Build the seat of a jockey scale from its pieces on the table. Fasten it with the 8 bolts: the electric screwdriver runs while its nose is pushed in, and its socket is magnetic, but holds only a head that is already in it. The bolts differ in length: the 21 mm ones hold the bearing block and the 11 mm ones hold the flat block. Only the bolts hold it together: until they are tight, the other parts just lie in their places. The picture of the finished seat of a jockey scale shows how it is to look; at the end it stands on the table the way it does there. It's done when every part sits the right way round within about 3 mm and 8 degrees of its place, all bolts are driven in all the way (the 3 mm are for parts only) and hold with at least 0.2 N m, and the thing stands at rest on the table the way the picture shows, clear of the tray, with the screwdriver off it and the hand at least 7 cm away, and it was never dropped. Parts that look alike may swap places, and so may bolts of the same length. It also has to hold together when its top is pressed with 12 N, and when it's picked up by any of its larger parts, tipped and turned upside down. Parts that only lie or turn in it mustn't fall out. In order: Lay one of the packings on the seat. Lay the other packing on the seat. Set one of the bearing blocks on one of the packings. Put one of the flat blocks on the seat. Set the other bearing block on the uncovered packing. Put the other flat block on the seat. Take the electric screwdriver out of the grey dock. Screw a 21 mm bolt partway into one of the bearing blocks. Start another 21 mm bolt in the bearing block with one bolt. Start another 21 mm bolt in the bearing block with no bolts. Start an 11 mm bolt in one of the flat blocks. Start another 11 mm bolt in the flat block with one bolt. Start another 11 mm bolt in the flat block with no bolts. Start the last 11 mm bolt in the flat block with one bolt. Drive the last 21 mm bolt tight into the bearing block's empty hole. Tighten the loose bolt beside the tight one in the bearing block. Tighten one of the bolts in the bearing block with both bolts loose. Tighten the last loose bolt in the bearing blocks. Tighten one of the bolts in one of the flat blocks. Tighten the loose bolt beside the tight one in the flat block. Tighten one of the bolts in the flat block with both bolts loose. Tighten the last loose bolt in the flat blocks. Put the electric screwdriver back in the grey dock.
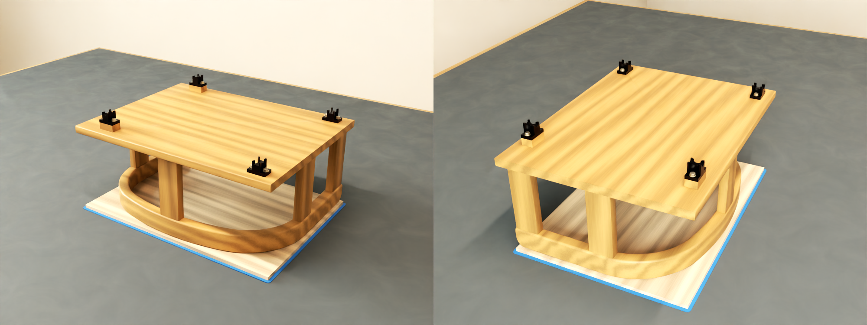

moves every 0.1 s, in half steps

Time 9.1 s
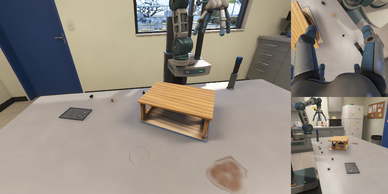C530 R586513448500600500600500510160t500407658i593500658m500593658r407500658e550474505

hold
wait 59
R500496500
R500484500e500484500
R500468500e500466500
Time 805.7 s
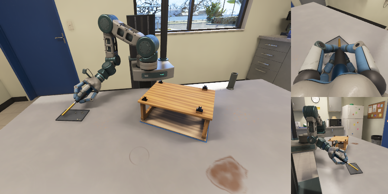C530 R396591412440547435470562572017t500482655i519500655m500518655r482500655e443499470

R504482499506500490500i467497477m502469479r534497475
R506472498511502480500i468497477m502469479r534497475e531422462
R507464496517506472500i468497477m502469479r534497475e562398438
R508460492522508467500i467497477m502469479r534497475e585400425
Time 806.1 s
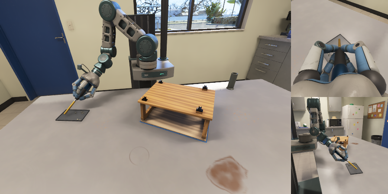C530 R398586411447561441481559578017t500482655i519500655m500518655r482500655e450484462

R506462490524510465500i467497477m502469479r534497475e593420429
R502462491525512464500i467497477m502469479r534497475
R501464489526512466500i468497477m502469479r534497475
R500464485527512468500i468497477m502469479r534497475
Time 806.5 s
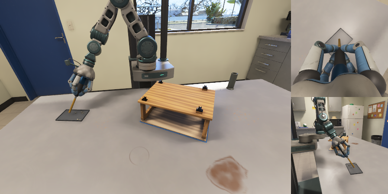C530 R399579410462582457502547588017t500482655i519500655m500518655r482500655e466471449

R498470484527512468500i467497477m502469479r534497475
R496472485528512467500i467497477m502469479r534497475
R495476483528514467500i467497477m502469479r534497475
R495480481529514469500i467497477m502469479r534497475
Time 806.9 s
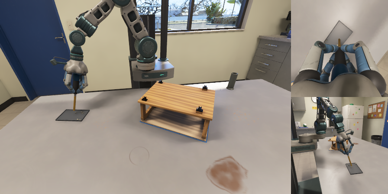C530 R399574407480596478520526594017t500482655i519500655m500518655r482500655e468470443

R494486477527514470500i467497477m502469479r534497475
R494490477528514472500i467497477m502469479r534497475
R495498481523510477500i467497477m502470479r534497475
R496504485516506483500i467497477m502470479r534497475
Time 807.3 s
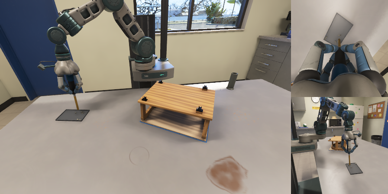C530 R398573403498600497532504595017t500482655i519500655m500518655r482500655e458475435

R498504492510504491500i467497477m502470479r534497475
R499502498i467497477m502470479r534497475
Ri467497477m502470479r534497475
Ri467497477m502470479r534497475
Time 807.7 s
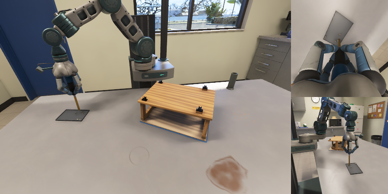C530 R398573402500600500533500594017t500482655i519500655m500518655r482500655e455477432

Ri467497477m502470479r534497475
Ri467497477m502470479r534497475
Ri467497477m502470479r534497475
Ri467497477m502470479r534497475
Ri467497477m502470479r534497475
Ri467497477m502470479r534497475
Ri467497477m502470479r534497475
Ri467497477m502470479r534497475
Ri467497477m502470479r534497475
Ri467497477m502470479r534497475
Ri467497477m502470479r534497475
Ri467497477m502470479r534497475
Ri467497477m502470479r534497475
Ri467497476m502470479r534497474
Ri467497476m502470479r534497474
Ri467497477m502470479r534497475
Ri467497477m502470479r534497475
Ri467497477m502470479r534497475
Ri467497477m502470479r534497475
Ri467497476m502470479r534497474
Ri467497476m502470479r534497474
Ri467497477m502470479r534497475
Ri467497477m502470479r534497475
Ri467497477m502470479r534497475
Ri467497476m502470479r534497474
Ri467497476m502470479r534497474
Ri467497476m502470479r534497474
Ri467497477m502470479r534497475
Ri467497476m502470479r534497475
Ri467497476m502470479r534497475
Ri467497476m502470479r534497474
Ri467497476m502470479r534497475
Ri467497476m502470479r534497475
Ri467497476m502470479r534497475
Ri467497476m502470479r534497475
Ri467497476m502470479r534497475
R498498501i467497476m502470479r534497475
R493500496i467497476m502470479r534497475
R487502491i467497476m502470479r534497475
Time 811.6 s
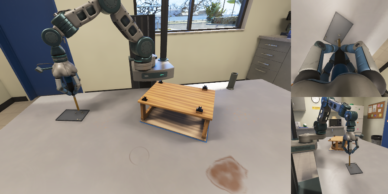C530 R397574402500600500533500594017t500482655i519500655m500518655r482500655e455477432

R480504487i467497476m502470479r534497475
R477504485i467497476m502470479r534497475
R485506492i467497476m502470479r534497475
R495504497i467497476m502470479r534497475
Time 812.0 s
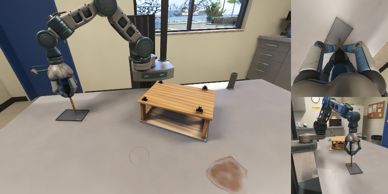C530 R393575399500600500533500594017t500482655i519500655m500518655r482500655e451480431

R500502500i467497476m502470479r534497475
Ri467497476m502470479r534497475
Ri467497476m502470479r534497475
Ri467497476m502470479r534497475
Ri467497476m502470479r534497475
Ri467497476m502470479r534497475
R500500500t500520488i467497476m502470479r534497475
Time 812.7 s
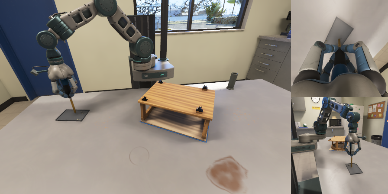C530 R393576399500600500533500594017t500482655i519500655m500518655r482500655e451480431

R500502500i467497476m502470479r534497475
R500504500i467497476m502470479r534497475
R501504502i467497476m502470479r534497475
Ri467497476m502470479r534497475
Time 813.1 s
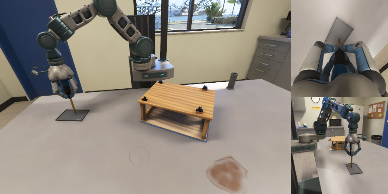C530 R393576399500600500533500594017t500482655i519500655m500518655r482500655e450480430

R501502502i467497476m502470479r534497475
Ri467497476m502470479r534497475
Ri467497476m502470479r534497475
Ri467497476m502470479r534497475
Ri467497476m502470479r534497475
Ri467497476m502470479r534497475
Ri467497476m502470479r534497475
Ri467497476m502470479r534497475
Ri467497476m502470479r534497475
Ri467497476m502470479r534497475
Ri467497476m502470479r534497475
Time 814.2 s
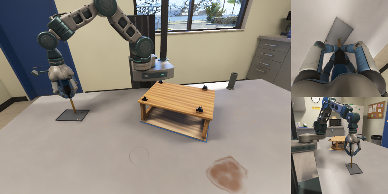C530 R393576400500600500533500594017t500482655i519500655m500518655r482500655e450480431

Ri467497476m502470479r534497475
R497502497500490500500i467497476m502470479r534497475
R494500493500474500500i467497476m502470479r534497475
R487500489500452500500i467497476m502470479r534497475
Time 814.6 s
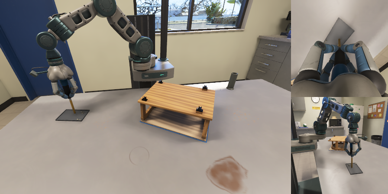C530 R392576399500600500520500598017t500482655i519500655m500518655r482500655e450480430

R478500487500432500500i467497476m502470479r534497475
R474502486501422502500i467497476m502470479r534497475
R474502486501420502500i467497476m502470479r534497475
R475502486500420500500i467497476m502470479r534497475
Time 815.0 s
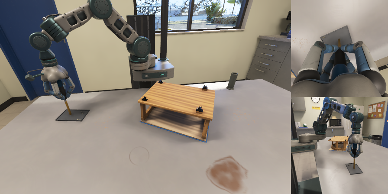C530 R387576396500600500463500593017t500482655i518500655m500518655r482500655e445482429

R474502486500418500500i467497476m502470479r534497475
R471502485498418501500i467497476m502470479r534497475
R472502483498420501500i467497476m502470479r534497475
R473502485500420500500i467497476m502470479r534497475
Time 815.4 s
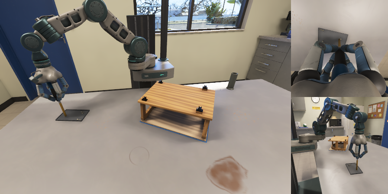C530 R381576393500600500416500554017t500482655i518500655m500518655r482500655e439485428

R473502485500420500500i467497476m502470479r534497475
R475500484498426501500i467497476m502470479r534497475
R477500485499436502500i467497476m502470479r534497475
R482500488501456502500i467497476m502470479r534497475
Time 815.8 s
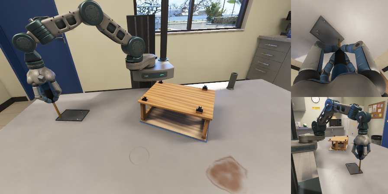C530 R376576389500600500400500505017t500482655i519500655m500518655r482500655e434488427

R489500489500480500500i467497476m502470479r534497475
R494496491i467497476m502470479r534497475
R495490495i467497476m502470479r534497475
R498486499i467497476m502470479r534497475
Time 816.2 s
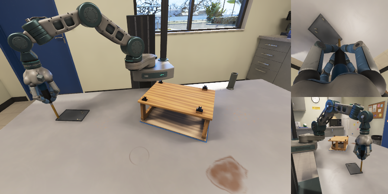C530 R374575388500600500400500500017t500482655i519500655m500518655r482500655e432490426

R500486500i467497476m502470479r534497475
R502490501499506502500i467497476m502470479r534497475
R504494505497514503500i467497476m502470479r534497475
R509496512491532506500i467497476m502470479r534497475
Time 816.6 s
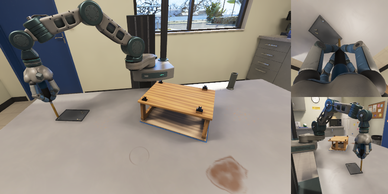C530 R375574389498600498400499509017t500482655i519500655m500518655r482500655e433488427

R515496519484552511500i467497476m502470479r534497475
R521496523478564512500i467497476m502470479r534497475
R524496527476570511500i467497476m502470479r534497475
R522500527475570507500i467497476m502470479r534497475
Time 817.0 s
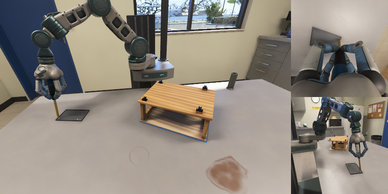C530 R379574393486598486417496555017t500482655i519500655m500518655r482500655e443479433

R521500525472568503500i467497476m502470479r534497475
R521502523469568502500i467497476m502470479r534497475
R523502523469568500500i467497476m502470479r534497475
R523504523466566497500i467497476m502470479r534497475
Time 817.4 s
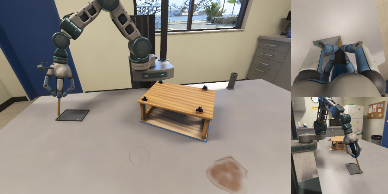C530 R383575398474593474454512588017t500482655i519500655m500518655r482500655e453474439

R521506523464564495500i467497476m502470479r534497475
R522512527464552497500i467497476m502470479r534497475
R526518528464536506500i467497476m502470479r534497475
R529524531464518514500i467497476m502470479r534497475
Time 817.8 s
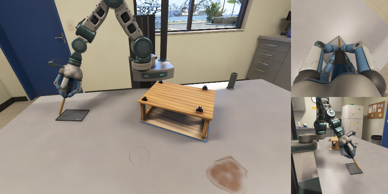C530 R388578403461583459485538591017t500482655i518500655m500518655r482500655e459471444

R530528533466506522500i467497476m502470479r534497475
R530532533469500525500i467497476m502470479r534497475
R527536530470500527500i467497476m502470479r534497475e440556562
R522538527470500527500i467497476m502470479r534497475e440590578
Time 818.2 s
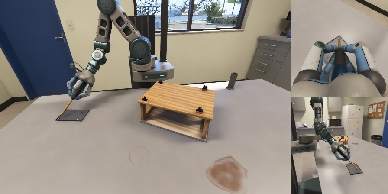C530 R394585410447563443478555581017t500482655i518500655m500518655r482500655e450477455

R518542526470500527500i467497476m502470479r534497475e448618589
R512534520477500521500i467497476m502470479r534497475
R507522511485500514500i467497476m502470479r534497475
R503512503492498508500i467497476m502470479r534497475
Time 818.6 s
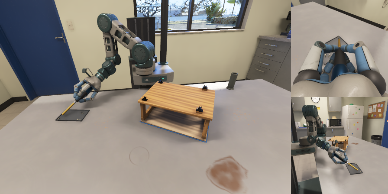C530 R397591413439546435470562572017t500482655i518500655m500518655r482500655e442498470

Ri467497476m502470480r534497475
Ri467497476m502470480r534497475
R502500499499500498500i467497476m502470479r534497475
Ri467497476m502470479r534497475
